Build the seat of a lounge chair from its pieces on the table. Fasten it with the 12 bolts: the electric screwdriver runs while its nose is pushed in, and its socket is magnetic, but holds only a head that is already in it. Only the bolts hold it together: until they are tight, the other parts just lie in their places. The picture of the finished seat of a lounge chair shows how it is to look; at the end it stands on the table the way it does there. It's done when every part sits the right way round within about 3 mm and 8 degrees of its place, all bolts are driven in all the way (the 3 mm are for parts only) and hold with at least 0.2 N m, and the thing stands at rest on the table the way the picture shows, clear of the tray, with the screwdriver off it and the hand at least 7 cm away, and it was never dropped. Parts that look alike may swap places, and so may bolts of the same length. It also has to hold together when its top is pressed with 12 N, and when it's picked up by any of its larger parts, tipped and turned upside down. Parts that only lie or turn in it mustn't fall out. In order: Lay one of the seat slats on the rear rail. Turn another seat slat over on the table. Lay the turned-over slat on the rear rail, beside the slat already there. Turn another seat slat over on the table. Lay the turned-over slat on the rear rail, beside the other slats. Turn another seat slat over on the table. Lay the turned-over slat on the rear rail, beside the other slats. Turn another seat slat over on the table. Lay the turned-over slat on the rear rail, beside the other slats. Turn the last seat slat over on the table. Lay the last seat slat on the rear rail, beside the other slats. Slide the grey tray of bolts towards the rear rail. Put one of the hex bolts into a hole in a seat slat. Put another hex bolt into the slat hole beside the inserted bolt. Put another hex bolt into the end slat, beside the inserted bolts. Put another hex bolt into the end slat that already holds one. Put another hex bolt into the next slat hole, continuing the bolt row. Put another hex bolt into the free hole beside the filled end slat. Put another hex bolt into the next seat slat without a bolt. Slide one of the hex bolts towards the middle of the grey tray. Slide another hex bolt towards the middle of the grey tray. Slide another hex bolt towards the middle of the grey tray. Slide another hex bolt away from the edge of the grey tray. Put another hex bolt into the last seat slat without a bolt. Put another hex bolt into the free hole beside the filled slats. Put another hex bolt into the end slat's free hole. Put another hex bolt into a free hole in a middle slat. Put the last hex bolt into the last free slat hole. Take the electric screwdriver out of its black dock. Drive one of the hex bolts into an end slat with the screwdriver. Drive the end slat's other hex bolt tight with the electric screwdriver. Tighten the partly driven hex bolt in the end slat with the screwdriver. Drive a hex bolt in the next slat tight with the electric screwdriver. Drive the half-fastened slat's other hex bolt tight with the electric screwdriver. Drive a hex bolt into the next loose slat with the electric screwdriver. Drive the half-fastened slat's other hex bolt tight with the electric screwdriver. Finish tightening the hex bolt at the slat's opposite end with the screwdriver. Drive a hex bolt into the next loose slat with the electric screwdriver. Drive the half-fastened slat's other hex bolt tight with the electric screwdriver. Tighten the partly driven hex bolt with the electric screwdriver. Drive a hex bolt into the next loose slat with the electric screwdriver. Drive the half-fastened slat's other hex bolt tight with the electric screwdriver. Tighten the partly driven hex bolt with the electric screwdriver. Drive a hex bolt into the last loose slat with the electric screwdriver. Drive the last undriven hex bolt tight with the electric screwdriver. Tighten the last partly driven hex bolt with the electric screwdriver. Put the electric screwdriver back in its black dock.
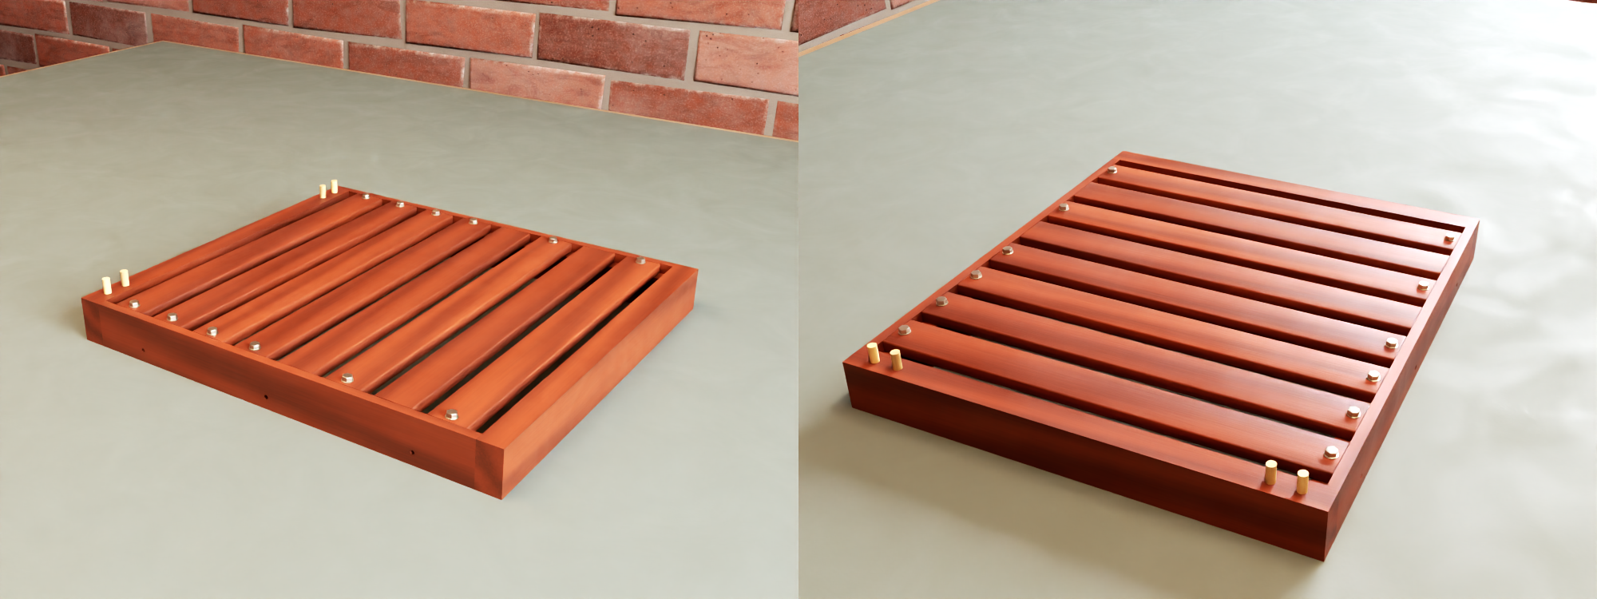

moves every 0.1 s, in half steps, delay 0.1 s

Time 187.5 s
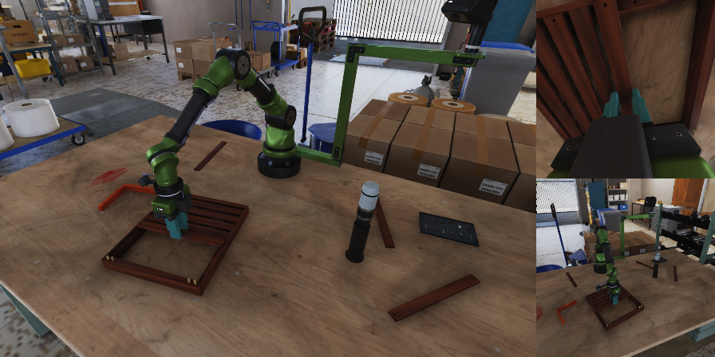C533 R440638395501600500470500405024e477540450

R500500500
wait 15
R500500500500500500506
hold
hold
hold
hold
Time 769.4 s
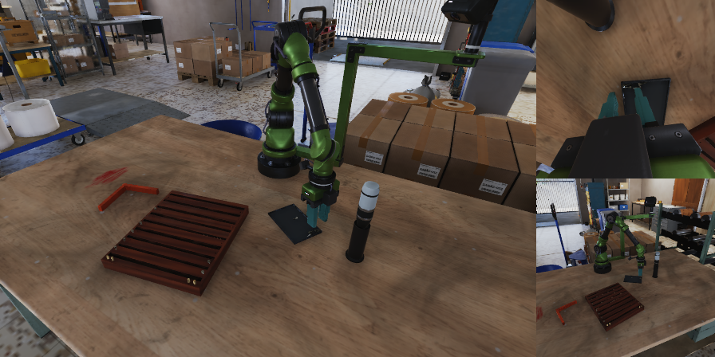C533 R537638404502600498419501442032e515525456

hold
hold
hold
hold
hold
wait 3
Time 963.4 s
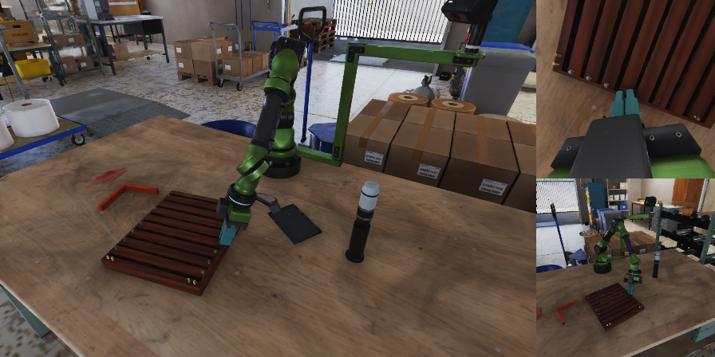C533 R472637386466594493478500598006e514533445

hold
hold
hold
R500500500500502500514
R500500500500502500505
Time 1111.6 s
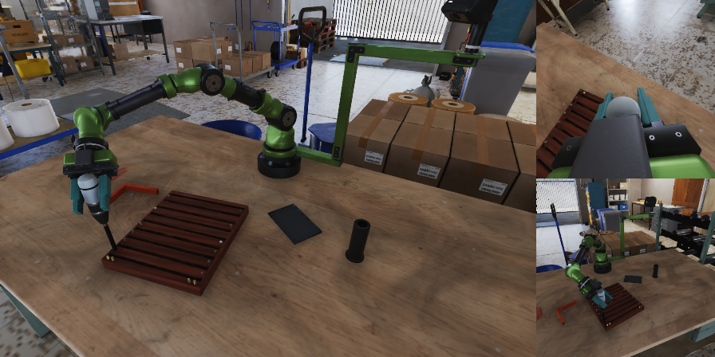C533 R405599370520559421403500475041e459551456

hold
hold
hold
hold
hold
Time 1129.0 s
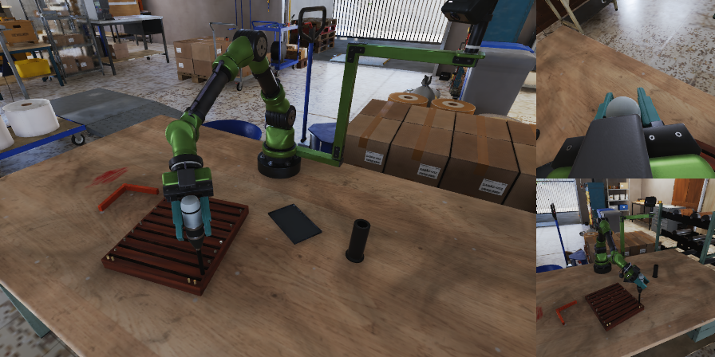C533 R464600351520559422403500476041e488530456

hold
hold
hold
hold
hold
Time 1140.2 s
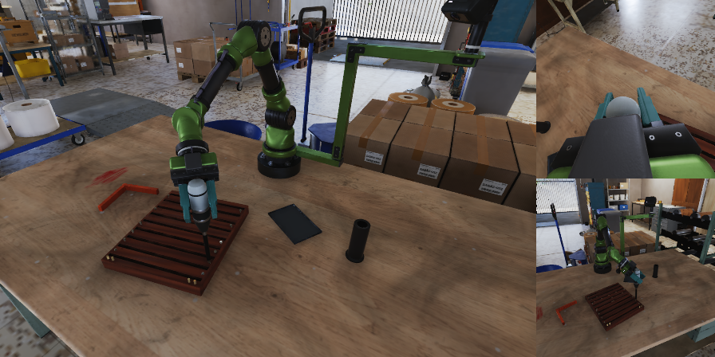C533 R467596360520558421403501475041e491525463

R501506503
R501504503
R500502500
hold
R500500500
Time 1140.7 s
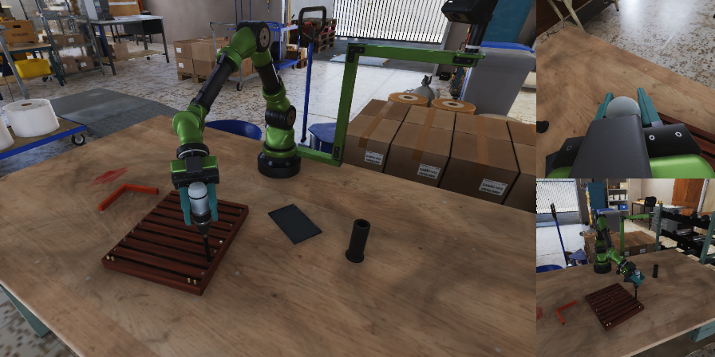C533 R467597360520558421403501475041e490525463

hold
hold
hold
hold
hold
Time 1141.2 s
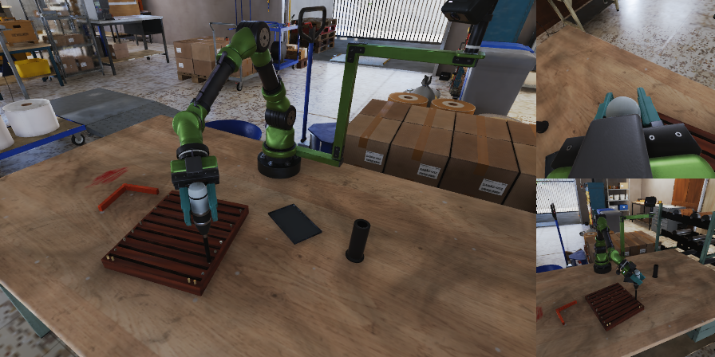C533 R467597360520558421403501475041e490525462

hold
R502500501
hold
R501500503
hold
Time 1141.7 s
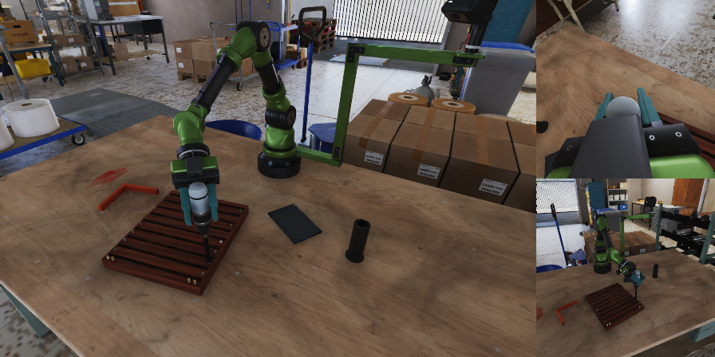C533 R467597360520558421403500475041e490525463

R500502500
hold
R500504500
R500504500
hold
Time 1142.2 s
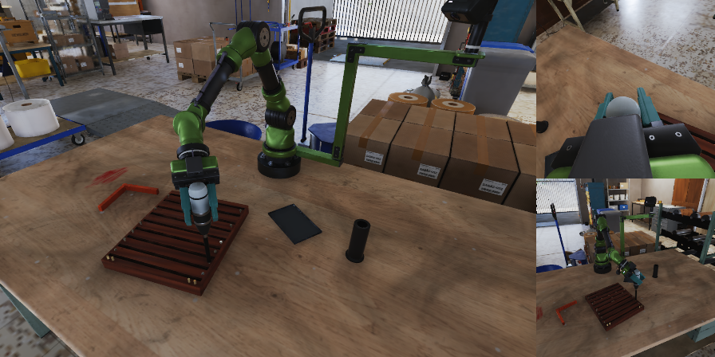C533 R467598360520558421403500475041e490525463

hold
hold
hold
hold
hold
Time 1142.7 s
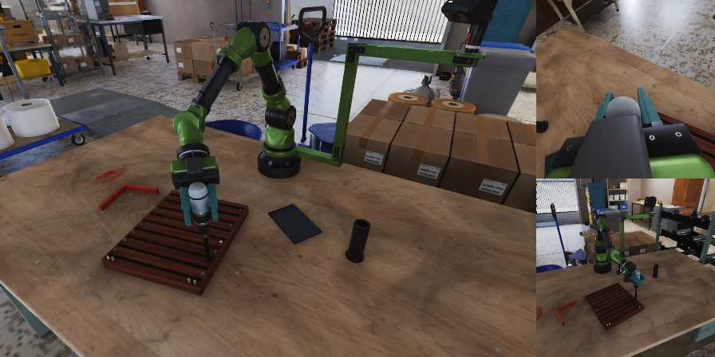C533 R467598360520558421403500475041e490525462

hold
hold
hold
hold
hold
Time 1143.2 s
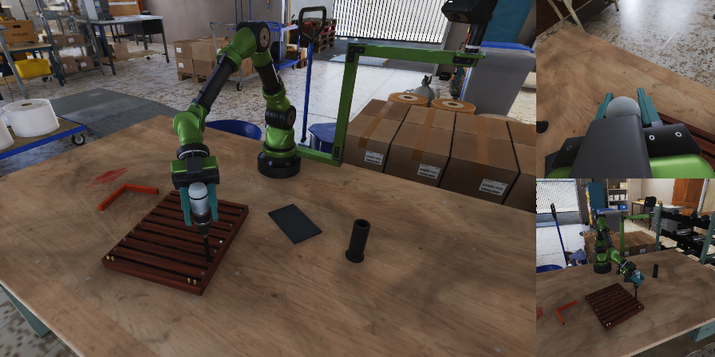C533 R467598360520558421403500475041e490525462

hold
hold
hold
hold
hold
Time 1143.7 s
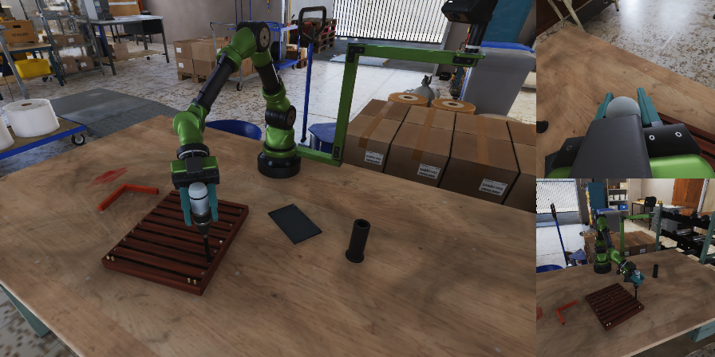C533 R467598360520558421403500475041e490525462

hold
hold
hold
R502504501
hold
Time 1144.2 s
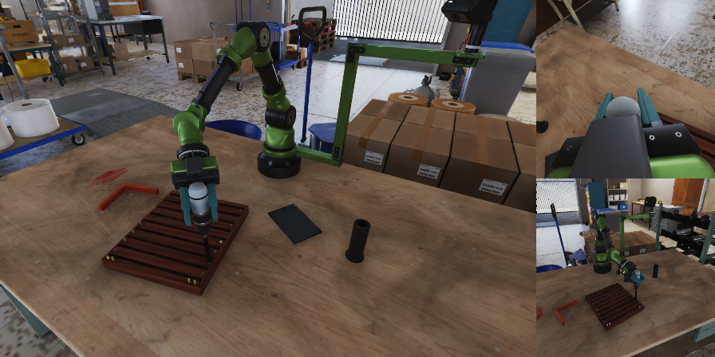C533 R467598360520558421403500475041e490525462

hold
R501504503
R502506501
R502508501
hold
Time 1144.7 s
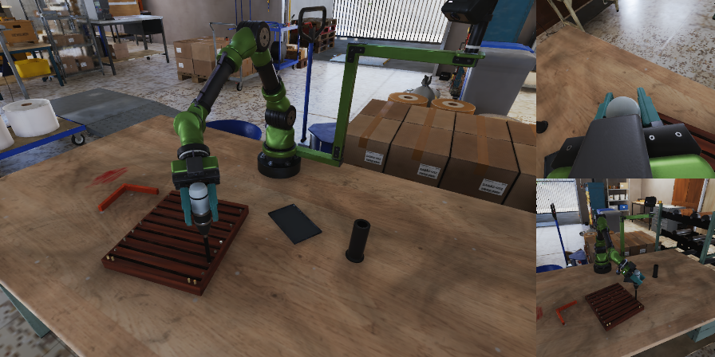C533 R467598360520558421403500475041e490525463

R504508502
R504510502
R502510501
R502510501
R503510499
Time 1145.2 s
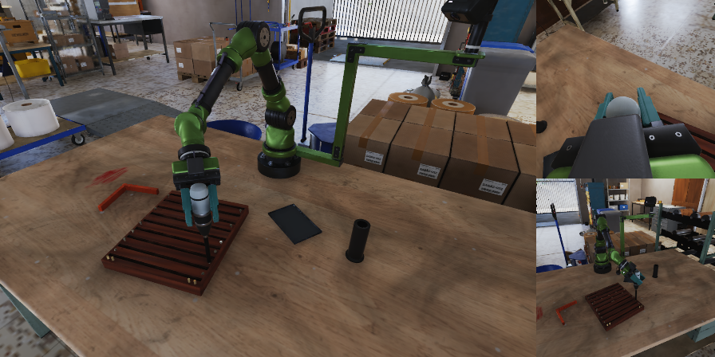C533 R467598360520558421403500475041e490525463

hold
R502510501
R502510501501500498500
hold
R500510500
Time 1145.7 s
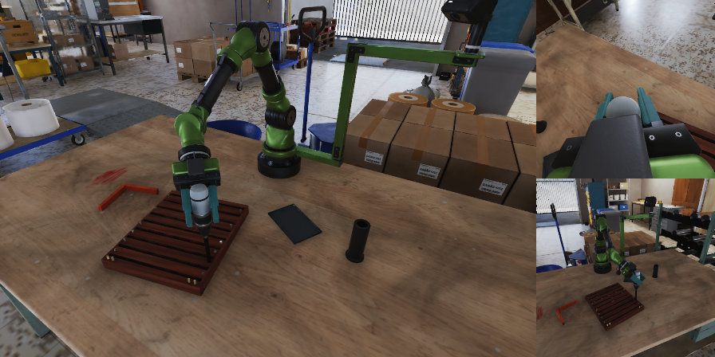C533 R467599360520558421403500475041e490525462

hold
hold
hold
hold
hold
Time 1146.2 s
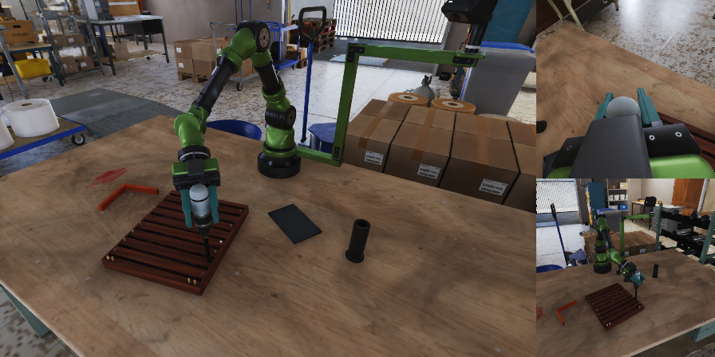C533 R467599360520558421403500475041e490525462

hold
hold
hold
hold
R500506500
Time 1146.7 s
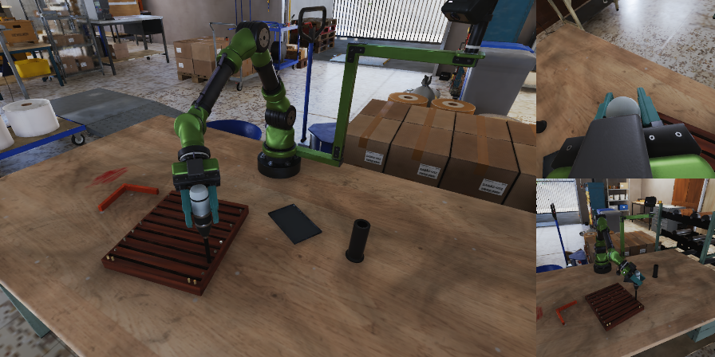C533 R467599360520558421403500475041e490525462

R500504500
R499504502
R499502502
R499500502
R499500502
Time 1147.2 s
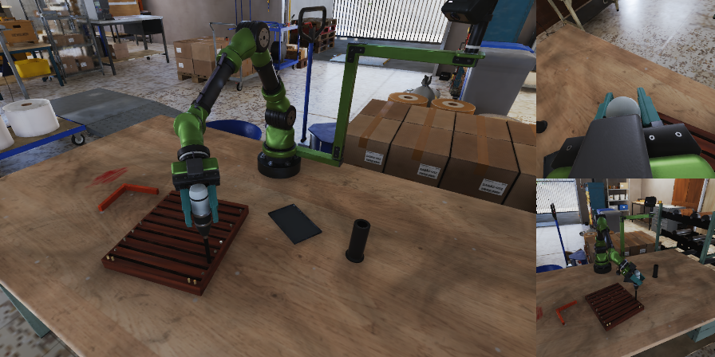C533 R467598360520558421403500475041e490525462

R499500502
hold
hold
hold
hold
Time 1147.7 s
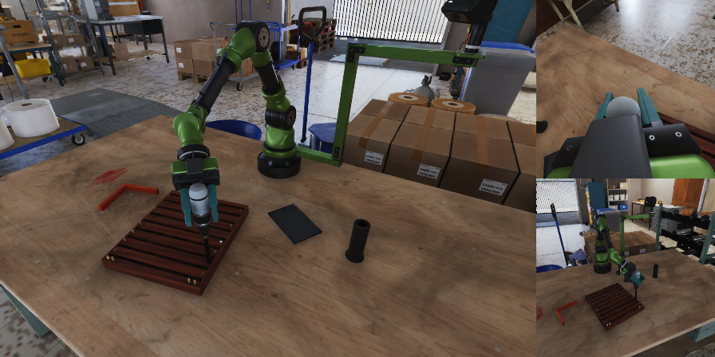C533 R467598360520558421403500475041e490525462

hold
hold
hold
hold
hold
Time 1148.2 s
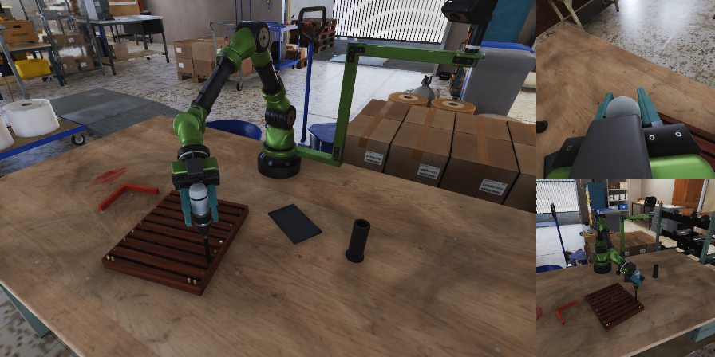C533 R467598360520558421403500475041e490525462

hold
hold
R502502501
R502504501
R502506501
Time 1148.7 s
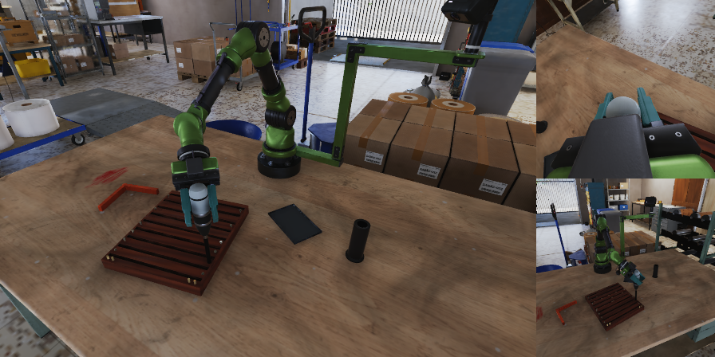C533 R467598360520558421403500475041e490525462

R500508500
R500510500
R500510500
R501510498
hold
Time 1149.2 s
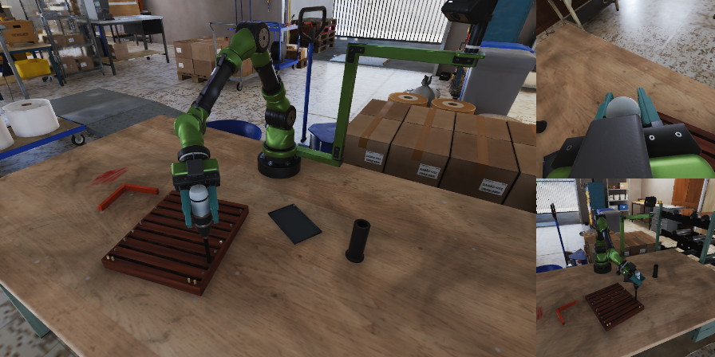C533 R467599360520558421403500475041e490525462

R500508500
hold
hold
hold
hold
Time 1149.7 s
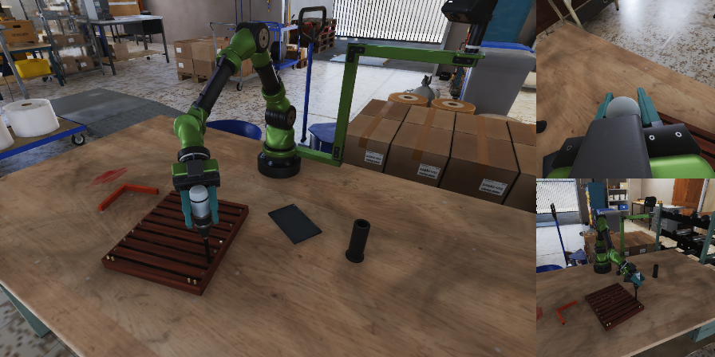C533 R467599360520558421403500475041e490525462

hold
hold
hold
hold
hold
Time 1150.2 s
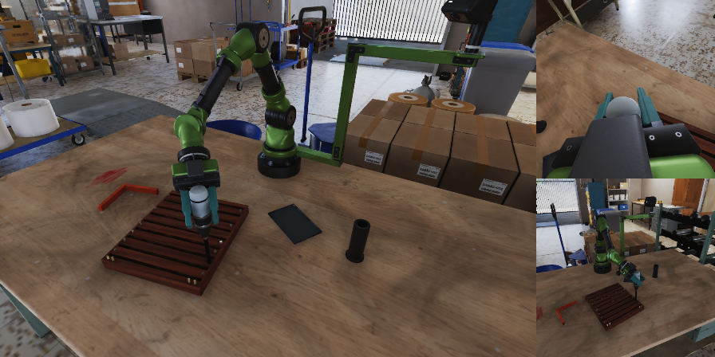C533 R467599360520558421403500475041e490525462

hold
hold
R500504500
R499502502
R494502503498500495500
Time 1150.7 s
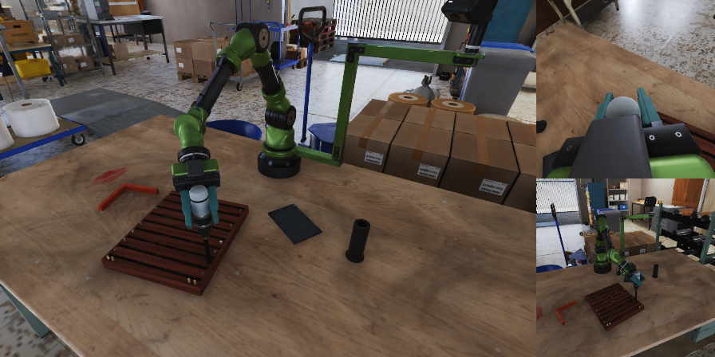C533 R467599360520558421403500475041e490525462

R485502508496500486500
R474502511492500480500
R466502516491500475500
R461502518489502469500
R461504518489502469500
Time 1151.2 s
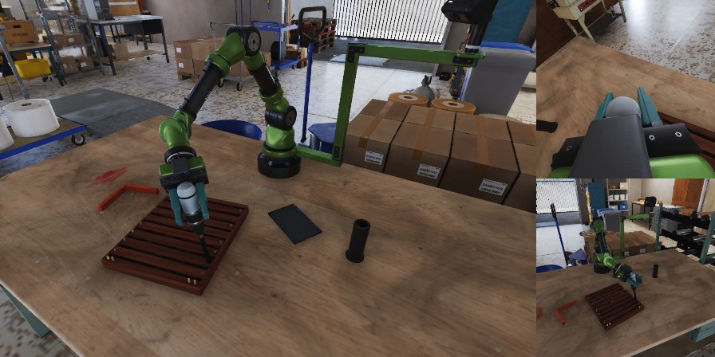C533 R460599363530548418404514474041e484528462

R464504517490500472500
R469504515493500476500
R479500509497500485500
R489494503501500494500
R484486505502500501500
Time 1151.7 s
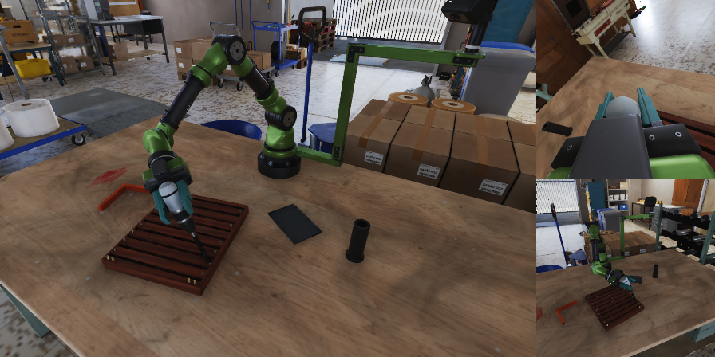C533 R452599366537534414409531473041e473533462

R468482508503500506500
R442486515505500512500
R423492520507500517500
R417492524508500520500
R416492525508500520500
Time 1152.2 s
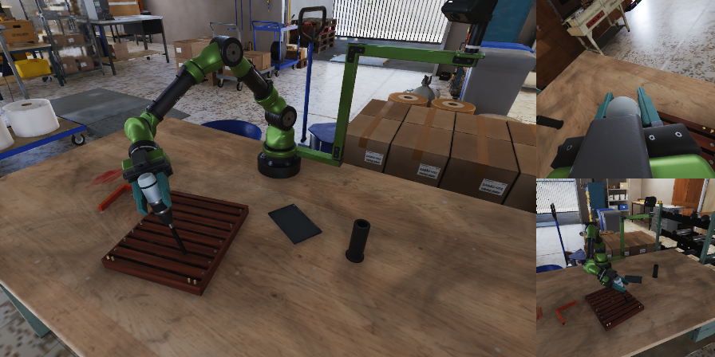C533 R438596370534543416406522474041e471534463

R416494525508500520500
R417494524509502521500e481520492
R415494523509502521500
R422494519508500520500
R440496515504500514500
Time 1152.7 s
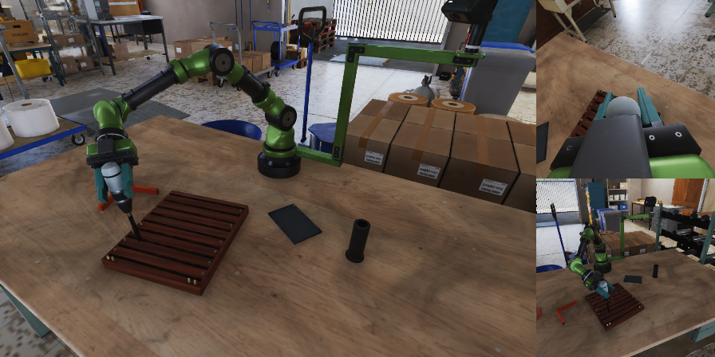C533 R415595377524555420403506475041e465540462

R463498510502500508500
R484498505
R496498503501502503500
R500498500
hold
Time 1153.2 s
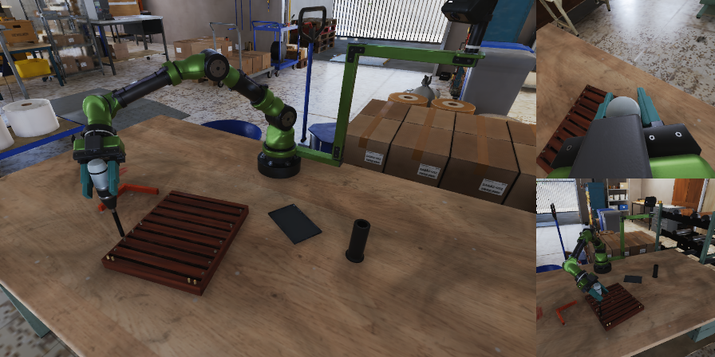C533 R408595379520558421403500476041e462543462

hold
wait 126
R504504502
R504508500
R503508499
R502506501
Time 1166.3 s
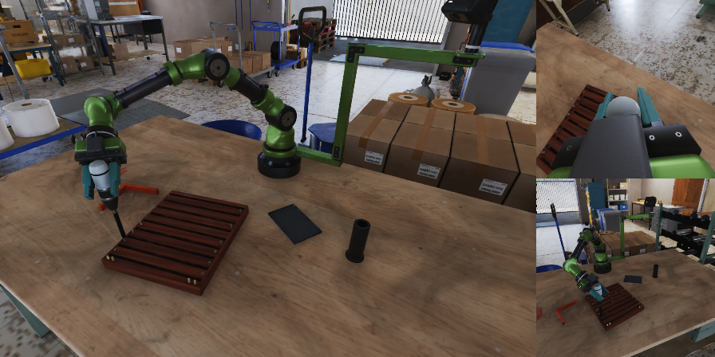C533 R408596378520558421403500476041e462543462

R501504503
R499502502
hold
hold
hold
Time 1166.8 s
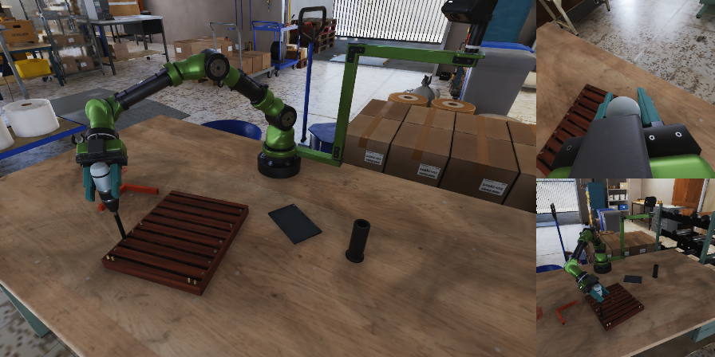C533 R409597379520558421403500476041e462543462

hold
hold
R500502500
hold
hold
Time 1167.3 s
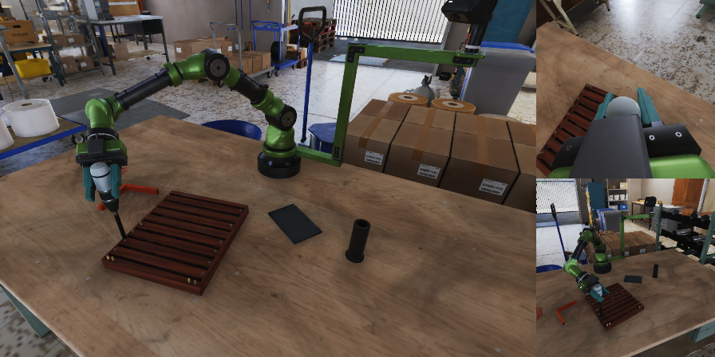C533 R409597379520558421403500476041e462543462

hold
R500504500
R499504502
hold
R499504502
R500506500
